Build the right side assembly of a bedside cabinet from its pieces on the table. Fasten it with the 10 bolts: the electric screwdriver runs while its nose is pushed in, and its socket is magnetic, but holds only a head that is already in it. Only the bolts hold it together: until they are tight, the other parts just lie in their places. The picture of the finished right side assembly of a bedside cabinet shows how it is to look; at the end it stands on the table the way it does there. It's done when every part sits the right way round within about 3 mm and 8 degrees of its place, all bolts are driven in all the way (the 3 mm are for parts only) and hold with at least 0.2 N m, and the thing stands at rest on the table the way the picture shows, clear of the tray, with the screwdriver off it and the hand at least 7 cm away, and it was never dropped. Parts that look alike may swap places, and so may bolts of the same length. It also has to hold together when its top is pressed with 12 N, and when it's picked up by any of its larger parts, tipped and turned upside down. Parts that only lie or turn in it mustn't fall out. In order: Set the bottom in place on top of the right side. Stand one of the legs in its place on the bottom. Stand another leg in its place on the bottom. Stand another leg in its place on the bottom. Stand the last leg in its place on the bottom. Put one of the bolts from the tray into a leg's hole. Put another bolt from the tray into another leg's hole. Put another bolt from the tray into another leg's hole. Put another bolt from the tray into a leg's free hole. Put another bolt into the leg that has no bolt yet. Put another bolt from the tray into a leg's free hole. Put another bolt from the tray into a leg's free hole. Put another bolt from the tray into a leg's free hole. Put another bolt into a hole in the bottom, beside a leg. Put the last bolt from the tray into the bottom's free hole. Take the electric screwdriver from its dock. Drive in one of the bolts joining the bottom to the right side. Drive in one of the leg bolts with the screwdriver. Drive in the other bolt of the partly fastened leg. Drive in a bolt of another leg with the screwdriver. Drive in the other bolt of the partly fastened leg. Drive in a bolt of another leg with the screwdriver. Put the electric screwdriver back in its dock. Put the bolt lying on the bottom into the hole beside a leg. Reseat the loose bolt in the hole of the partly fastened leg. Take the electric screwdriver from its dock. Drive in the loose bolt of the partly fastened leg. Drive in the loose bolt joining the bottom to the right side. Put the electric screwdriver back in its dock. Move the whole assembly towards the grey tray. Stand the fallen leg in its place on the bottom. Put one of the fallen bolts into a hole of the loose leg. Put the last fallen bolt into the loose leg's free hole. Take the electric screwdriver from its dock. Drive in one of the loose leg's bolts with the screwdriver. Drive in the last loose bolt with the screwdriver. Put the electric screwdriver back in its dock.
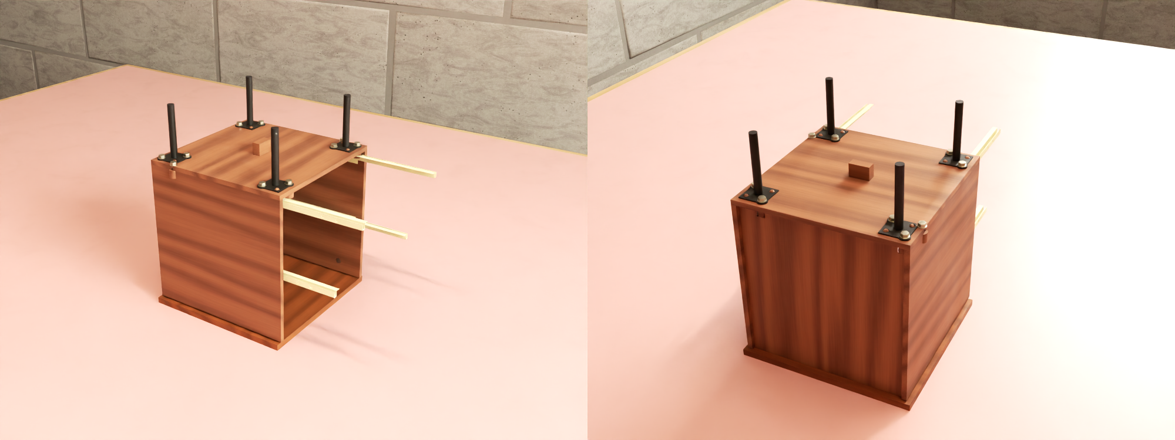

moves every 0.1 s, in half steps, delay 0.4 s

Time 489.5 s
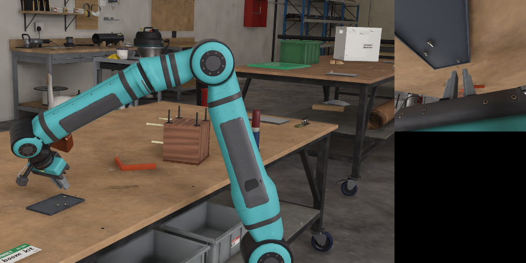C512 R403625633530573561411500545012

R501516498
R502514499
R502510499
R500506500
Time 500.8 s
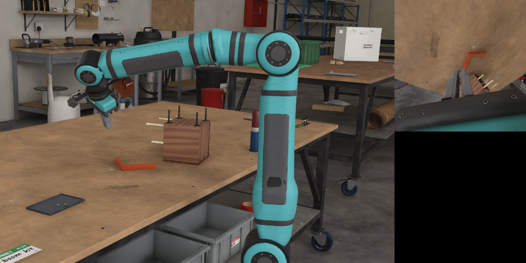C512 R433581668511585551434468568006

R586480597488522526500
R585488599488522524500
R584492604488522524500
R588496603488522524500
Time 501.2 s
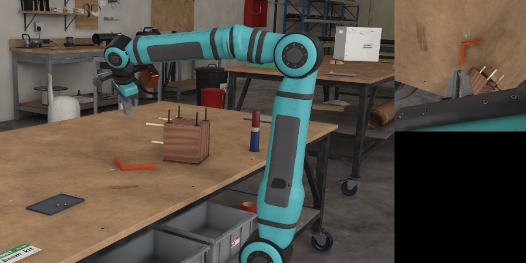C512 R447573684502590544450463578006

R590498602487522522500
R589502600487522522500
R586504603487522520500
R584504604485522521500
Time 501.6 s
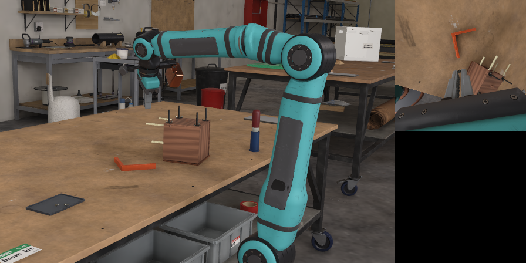C512 R461571701494592538466463586006

R584502604485522521500
R586506601485522521500
R586512601484522519500
R587518599482520519500
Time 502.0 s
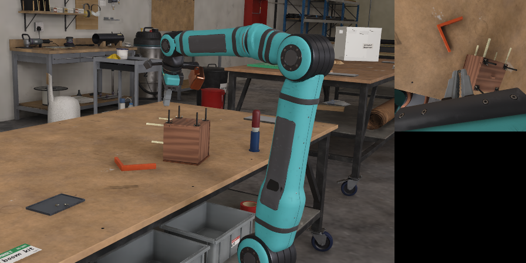C512 R477571719485594531483466593006

R587520599482520519500
R589522600481522520500
R588522604482522517500
R584524604480522518500
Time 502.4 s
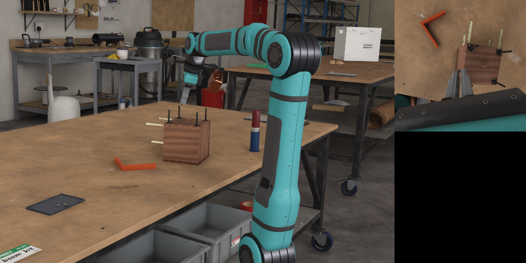C512 R491572737477594525499474597006

R574528598481520515500
R553544579485516512500
R530560556490512509500
R506566529
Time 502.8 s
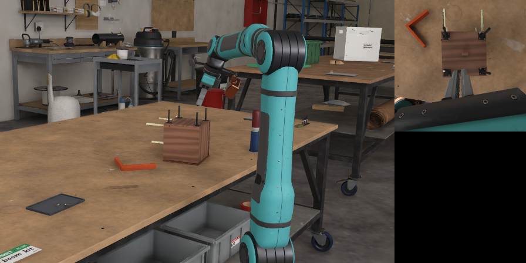C512 R507576754468593517514487598006

R495558512
R492536502500500500500
R496516499
hold
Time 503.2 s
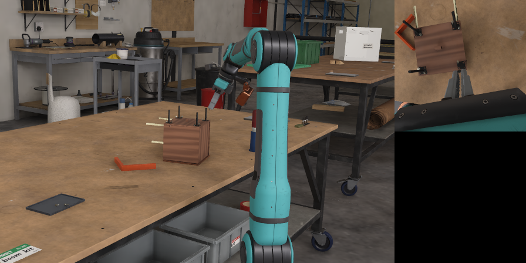C512 R517584770462592511524498597006

hold
hold
hold
hold
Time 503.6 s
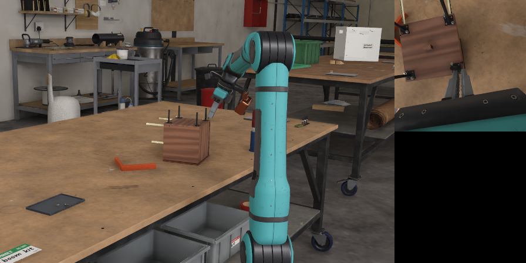C512 R516592772461591511526499597006

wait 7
R499500498498502501500
R499502498496502501500
R499504498
R501504498
R501504498
R501504498
R501504498
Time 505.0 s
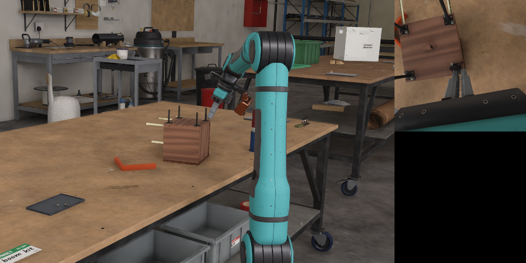C512 R516592771461591511526500596006

R501504498
R501504498
R499504498
R499504498
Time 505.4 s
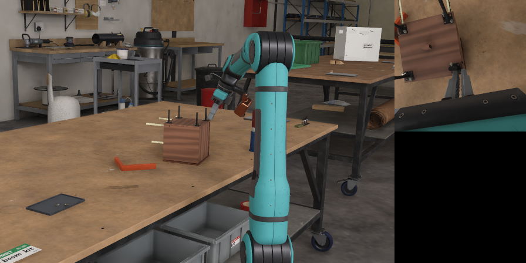C512 R516594772460591510526501596006

R501498498
hold
hold
R499496498
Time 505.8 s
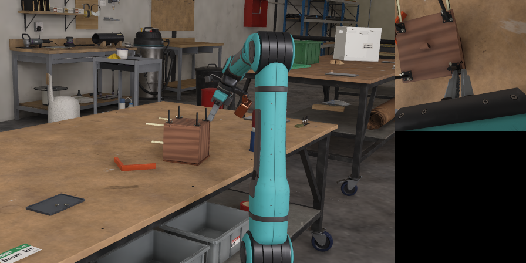C512 R516595772460591510526501596006

hold
hold
hold
hold
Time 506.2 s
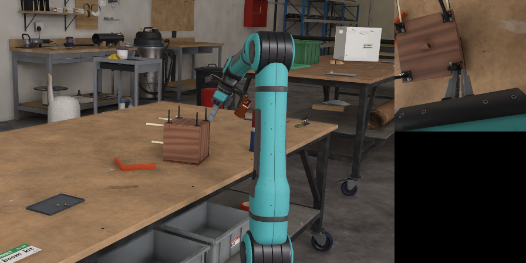C512 R516595772460591510526501596006

R499498498
hold
hold
R501500496
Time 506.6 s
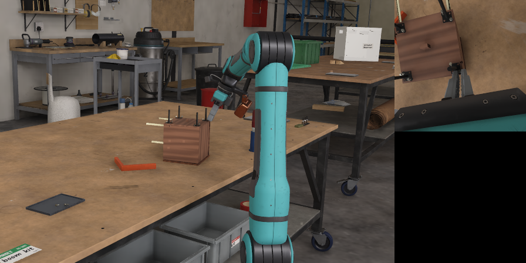C512 R516595772461591510526501596006

R503500497
hold
R504500499
R502500499
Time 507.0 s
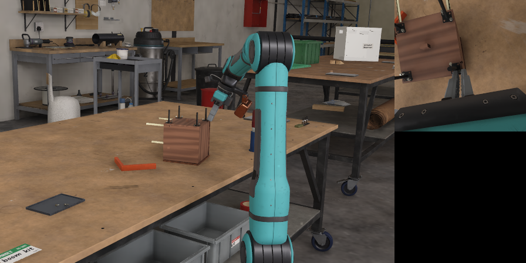C512 R516595772461591510526501596006

hold
R499500498
hold
R501502496
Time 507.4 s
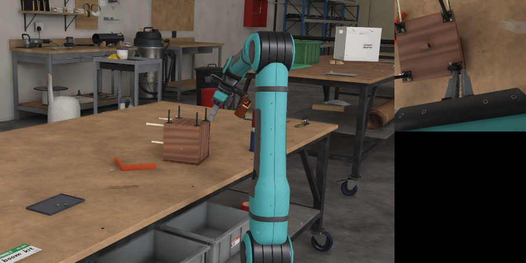C512 R517595771460591510526501597006

hold
R501500498
hold
R501500498
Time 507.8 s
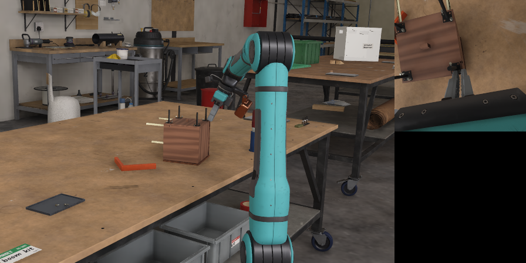C512 R517595772460591510526501597006

hold
R503500497499500498514
R503500497499500498504
hold
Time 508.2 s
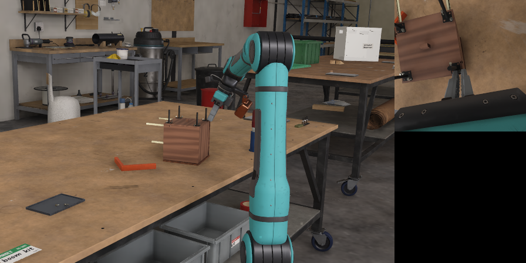C512 R517595771460591510526501596006

hold
R501494496
R503482495
R509468494
